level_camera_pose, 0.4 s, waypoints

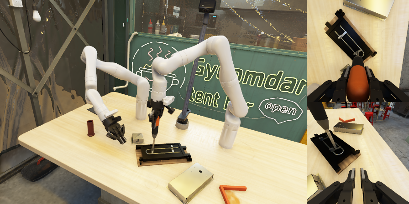R -127 621 815, 65 60 -46, -58 0 -81, 12. L 53 494 815, 0 100 0, -51 0 -86, 35. Camera 1484, 3 42 91, 100 -8 0
R468655454565560454442500419012 L513623454500600500449500414035

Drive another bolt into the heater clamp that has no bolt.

R468655454565561454442500419012 L514624454500600501449500414025
